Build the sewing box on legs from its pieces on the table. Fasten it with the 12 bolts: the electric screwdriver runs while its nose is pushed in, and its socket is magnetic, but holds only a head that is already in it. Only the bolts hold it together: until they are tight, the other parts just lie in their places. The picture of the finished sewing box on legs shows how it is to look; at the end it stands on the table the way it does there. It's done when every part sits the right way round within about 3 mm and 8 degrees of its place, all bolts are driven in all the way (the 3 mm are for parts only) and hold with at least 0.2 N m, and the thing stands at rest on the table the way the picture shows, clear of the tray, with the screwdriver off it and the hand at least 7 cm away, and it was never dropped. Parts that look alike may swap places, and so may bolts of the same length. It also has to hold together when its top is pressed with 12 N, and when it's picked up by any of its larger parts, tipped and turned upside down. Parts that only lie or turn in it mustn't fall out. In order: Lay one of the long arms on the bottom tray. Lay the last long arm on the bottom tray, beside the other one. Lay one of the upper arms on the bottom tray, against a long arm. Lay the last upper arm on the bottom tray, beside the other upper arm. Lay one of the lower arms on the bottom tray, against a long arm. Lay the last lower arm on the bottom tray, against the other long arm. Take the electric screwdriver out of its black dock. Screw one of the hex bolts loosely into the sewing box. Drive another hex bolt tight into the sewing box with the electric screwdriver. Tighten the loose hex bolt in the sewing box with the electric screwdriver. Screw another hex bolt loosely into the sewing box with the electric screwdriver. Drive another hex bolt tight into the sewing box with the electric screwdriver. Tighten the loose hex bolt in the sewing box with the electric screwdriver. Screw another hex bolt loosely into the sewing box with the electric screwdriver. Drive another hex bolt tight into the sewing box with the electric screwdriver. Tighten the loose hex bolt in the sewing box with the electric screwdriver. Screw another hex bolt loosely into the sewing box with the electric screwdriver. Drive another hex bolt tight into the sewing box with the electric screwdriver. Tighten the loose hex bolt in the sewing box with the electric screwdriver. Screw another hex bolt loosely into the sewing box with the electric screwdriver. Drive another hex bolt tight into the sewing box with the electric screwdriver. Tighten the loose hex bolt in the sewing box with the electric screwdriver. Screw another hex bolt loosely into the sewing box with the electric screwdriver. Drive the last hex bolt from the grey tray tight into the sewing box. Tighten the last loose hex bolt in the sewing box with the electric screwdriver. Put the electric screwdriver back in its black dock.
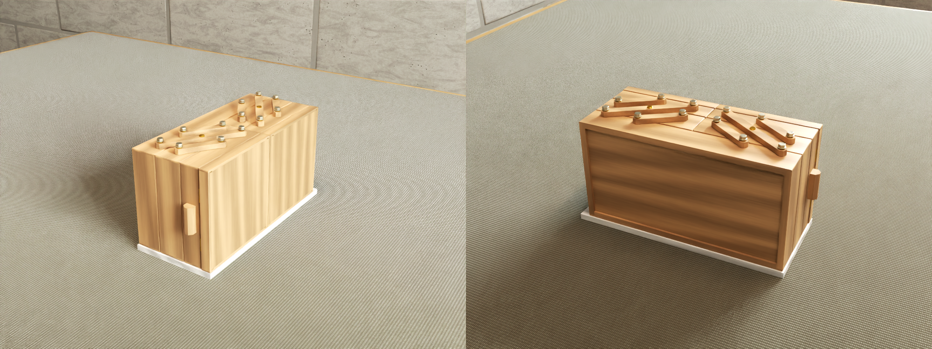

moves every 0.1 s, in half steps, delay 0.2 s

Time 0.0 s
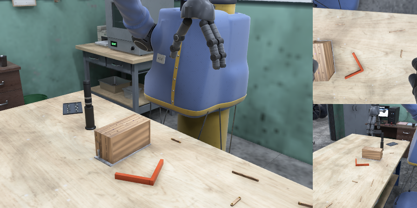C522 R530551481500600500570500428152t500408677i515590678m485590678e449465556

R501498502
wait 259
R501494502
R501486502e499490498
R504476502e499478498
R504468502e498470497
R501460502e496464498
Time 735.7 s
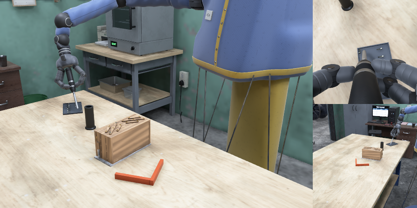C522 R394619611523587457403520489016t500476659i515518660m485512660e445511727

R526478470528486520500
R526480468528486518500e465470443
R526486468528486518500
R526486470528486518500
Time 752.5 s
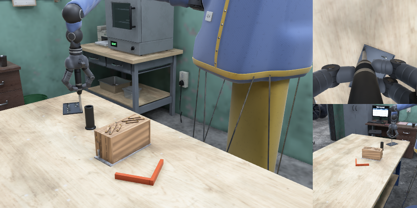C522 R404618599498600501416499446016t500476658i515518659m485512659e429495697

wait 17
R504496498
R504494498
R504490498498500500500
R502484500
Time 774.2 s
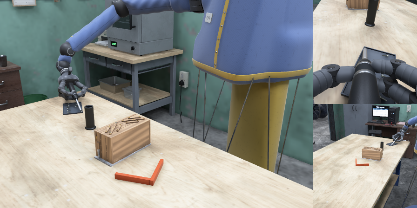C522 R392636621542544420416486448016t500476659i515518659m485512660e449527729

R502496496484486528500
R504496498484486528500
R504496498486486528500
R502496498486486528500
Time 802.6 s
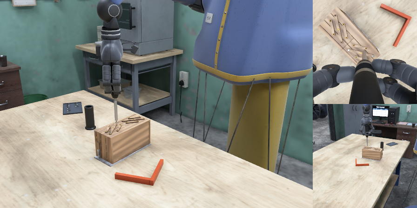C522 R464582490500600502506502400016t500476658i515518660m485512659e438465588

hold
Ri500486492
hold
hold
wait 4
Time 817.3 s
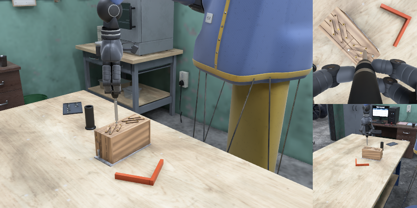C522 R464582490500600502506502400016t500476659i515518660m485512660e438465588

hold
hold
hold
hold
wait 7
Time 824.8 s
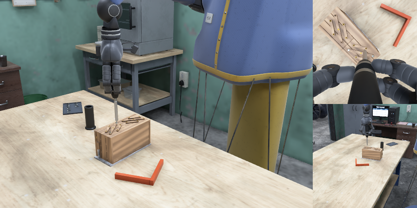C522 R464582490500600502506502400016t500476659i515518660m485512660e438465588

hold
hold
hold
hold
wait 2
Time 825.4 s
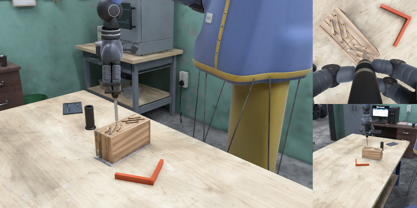C522 R464582490500600502506502400016t500476659i515518660m485512660e438465588

hold
hold
hold
hold
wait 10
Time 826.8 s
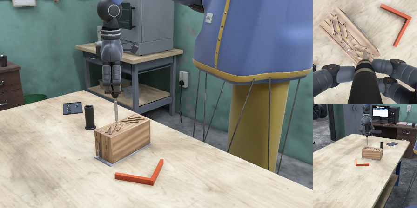C522 R464582490500600502506502400016t500476659i515518660m485512660e438465588

hold
hold
hold
hold
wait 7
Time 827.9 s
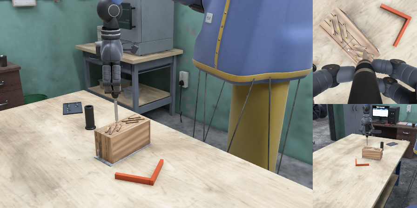C522 R464582490500600502506502400016t500476659i515518660m485512660e438465588

hold
hold
hold
hold
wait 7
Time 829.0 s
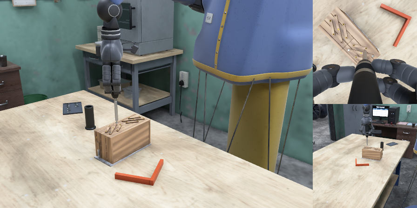C522 R464582490500600502506502400016t500476659i515518660m485512660e438465588

hold
hold
hold
hold
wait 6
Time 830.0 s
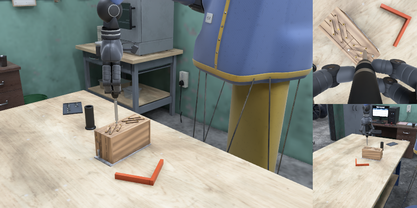C522 R464582490500600502506502400016t500476659i515518660m485512660e438465588

hold
hold
hold
hold
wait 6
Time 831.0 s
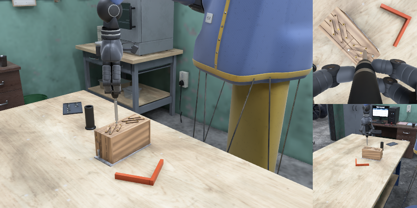C522 R464582490500600502506502400016t500476659i515518660m485512660e438465588

hold
hold
hold
hold
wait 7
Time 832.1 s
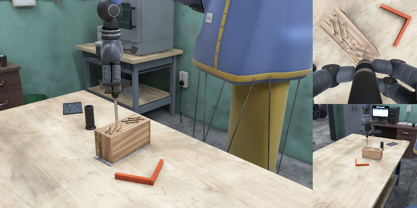C522 R464582490500600502506502400016t500476659i515518660m485512660e438465588

hold
hold
hold
hold
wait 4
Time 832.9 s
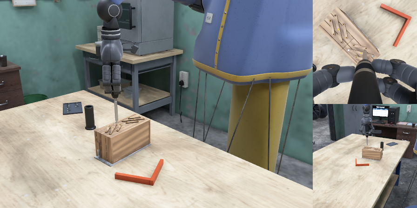C522 R464582490500600502506502400016t500476659i515518660m485512660e438465588

hold
hold
hold
hold
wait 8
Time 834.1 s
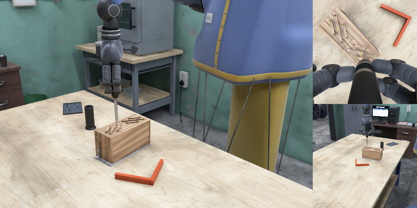C522 R464582490500600502506502400016t500476659i515518660m485512660e438465588

hold
R504502498e502500496
R504510496e504496490
R504516494e508494488
R506516494e508492490
R504508498
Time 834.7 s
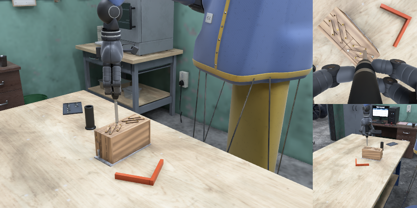C522 R464584489500600502506502400016t500476659i515518660m485512660e439464587

R502498500
hold
hold
hold
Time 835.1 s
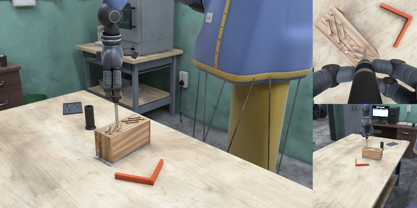C522 R464586489500600502506502400016t500476659i515518660m485512660e440463586

hold
hold
hold
hold
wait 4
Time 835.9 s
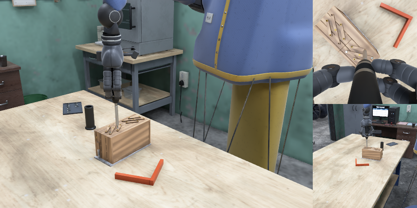C522 R464586489500600502506502400016t500476659i515518660m485512660e440463586

hold
hold
hold
hold
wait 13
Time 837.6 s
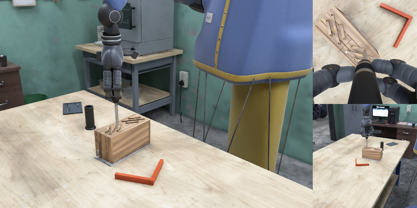C522 R464586489500600502506502400016t500476659i515518660m485512660e440463586

hold
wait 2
Rt500513493
hold
hold
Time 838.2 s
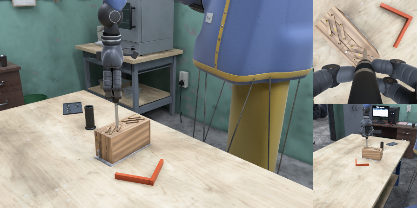C522 R464586489500600502506502400016t500476659i515518660m485512660e440463586

hold
hold
hold
hold
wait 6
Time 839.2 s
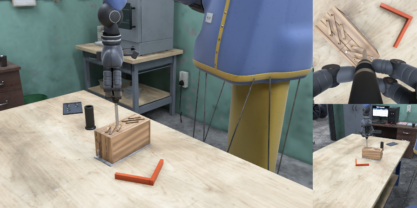C522 R464586489500600502506502400016t500476659i515518660m485512660e440463586

hold
hold
hold
hold
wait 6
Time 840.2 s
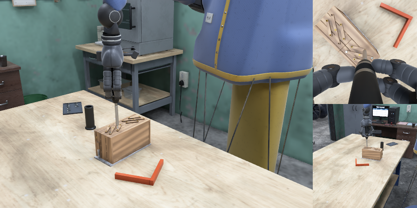C522 R464586489500600502506502400016t500476659i515518660m485512660e440463586

hold
hold
hold
Rt500512494
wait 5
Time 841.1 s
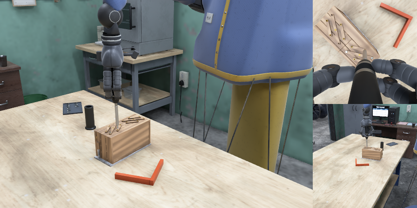C522 R464586489500600502506502400016t500476659i515518660m485512660e440463586

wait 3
R504498498
R504500498
R502504500
R502504500
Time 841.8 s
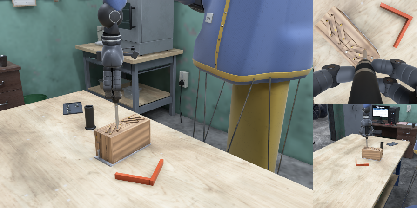C522 R464586489500600502506502400016t500476659i515518660m485512660e440463586

R502502500
hold
hold
hold
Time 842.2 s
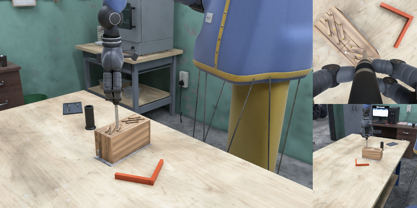C522 R464588489500600502506502400016t500476659i515518660m485512660e439464586

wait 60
R504498498
R502500498
R502502498
R502504500
R504504500
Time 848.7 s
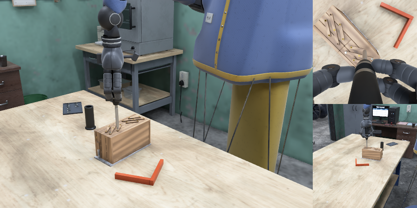C522 R464588489500600502506502400016t500476659i515518660m485512660e439465586

hold
hold
hold
hold
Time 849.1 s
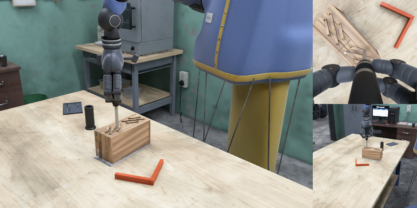C522 R464589489500600502506502400016t500476658i515518659m485512660e439465586

hold
hold
hold
hold
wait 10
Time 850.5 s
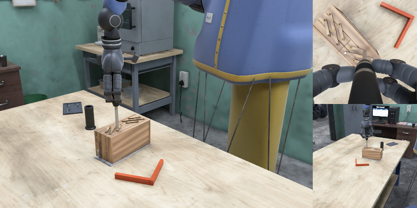C522 R464589489500600502506502400016t500476658i515518659m485512660e439465586

hold
hold
hold
hold
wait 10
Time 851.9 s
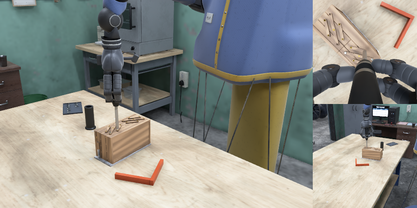C522 R464589489500600502506502400016t500476658i515518659m485512660e439465586

hold
hold
hold
hold
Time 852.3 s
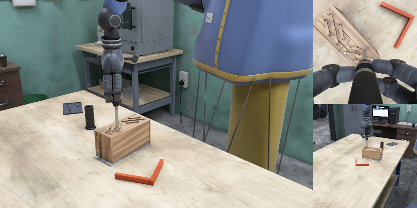C522 R464589489500600502506502400016t500476658i515518659m485512660e439465586

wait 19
R502500500
R502502500
R502504498e500502496
R502504498
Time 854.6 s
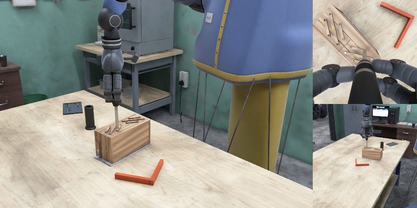C522 R464589489500600502506502400016t500476658i515518659m485512659e439465586

hold
R504504500
hold
hold
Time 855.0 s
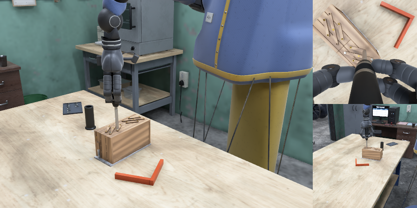C522 R464590489500600502506502400016t500476658i515518659m485512659e439465585

hold
R502504500
hold
hold
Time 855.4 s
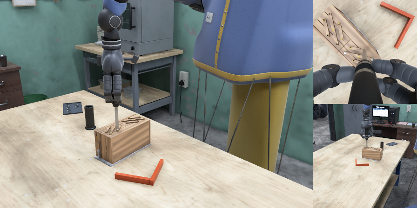C522 R464590489500600502506502400016t500476658i515518659m485512659e439465585

hold
hold
hold
hold
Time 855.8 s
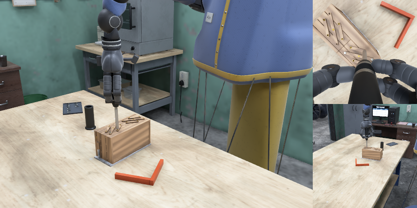C522 R464590489500600502506502400016t500476658i515518659m485512659e439465585

hold
hold
hold
hold
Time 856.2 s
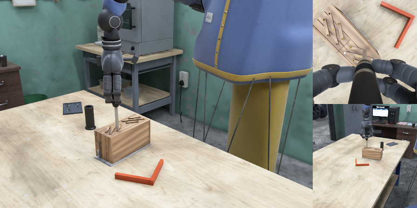C522 R464590489500600502506502400016t500476658i515518659m485512659e439465585

hold
hold
hold
hold
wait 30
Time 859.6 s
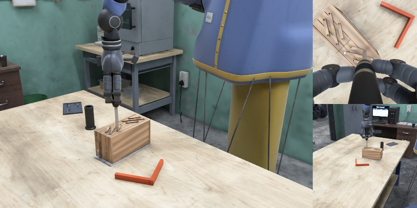C522 R464590489500600502506502400016t500476658i515518659m485512659e439465585

hold
hold
hold
hold
hold
hold
hold
hold
hold
Ri500486493
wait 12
R502498500
R498496500500500496500
R490498500500500488500
R480500500500502480500
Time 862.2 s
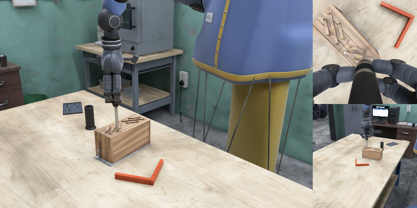C522 R464590489501600502506502400016t500476658i515518659m485512659e439465586

R470502500498502470500
R466504500498500466500
R466506500498500468500
R474506498498500472500
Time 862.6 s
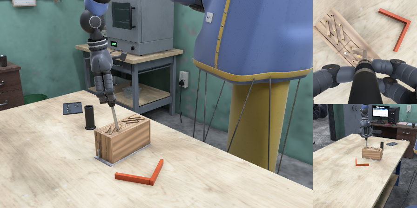C522 R458590489521598502506501400016t500476658i515518659m485512659e433473592

R482502498500500478500
R488496498500500486500e500512494
R492488494
R494478490500500502500
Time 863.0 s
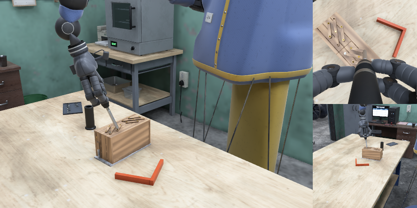C522 R453591489538593502506500400016t500476658i515518659m485512660e431478594

R496474484500500508500
R498478484500500510500
R500486490500500508500
hold
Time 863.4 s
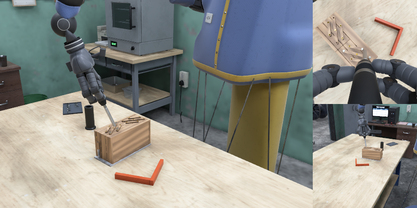C522 R452587486534594502506500400016t500476659i515518659m485512660e433475591

hold
hold
hold
hold
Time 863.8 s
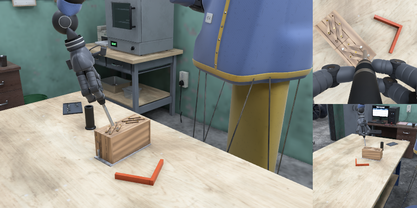C522 R452587486532595502506500400016t500476659i515518659m485512660e433474591

hold
hold
hold
hold
hold
hold
hold
hold
hold
hold
hold
hold
hold
hold
hold
hold
hold
hold
hold
hold
hold
hold
hold
Ri500486493
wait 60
R500480506
R498460514500500502500
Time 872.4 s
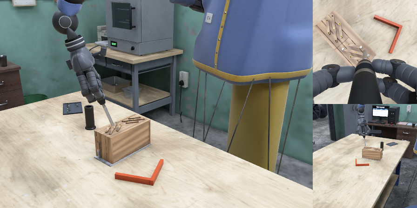C522 R452587486532595502506500400016t500476659i515518659m485512660e433474591

R481458538500500506500m500493496
R463470563500500506500e487472558
R453484579500498506500
R451490581500498506500
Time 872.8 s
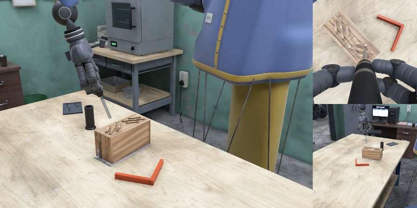C522 R447580494529596501506499400016t500476659i515518659m485512660e432468600

R453494579500498506500e487488570
R453494579500500506500
R455494581500500506500e491486568
R455492581502498506500
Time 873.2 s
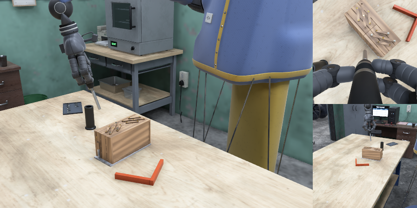C522 R436580512525597500507499400016t500476659i515518659m485512660e428465617

R455494581502498506500
R455496579500500506500e497492568
R453494579500498506500i500487494
R451494581502498506500
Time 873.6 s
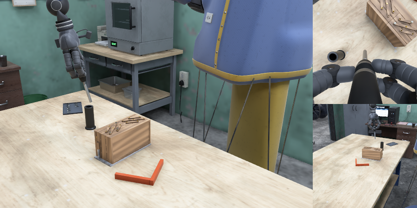C522 R425579530521598500508499400016t500476659i515518659m485512660e427462633

R453494581502500506500e501494564
R453494581500500506500
R453494579500498508500
R451496581502498508500e505494560
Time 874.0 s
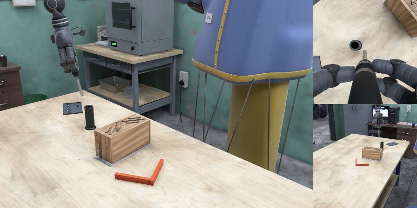C522 R414579548517599500508499400016t500476659i515518660m485512660e428461649

R453494581502498506500
R453492579500498506500e509496560
R453494579500500506500
R453494579500500508500
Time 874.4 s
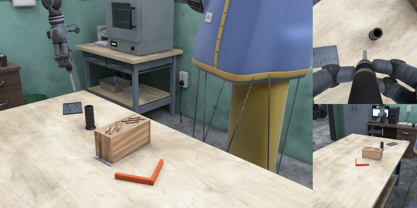C522 R403579566513599500510499401016t500476659i515518660m485512660e430459664

R455502579502498508500e509504554
R457512577502498508500
R461530569502500508500
R469552560500500508500e499532538
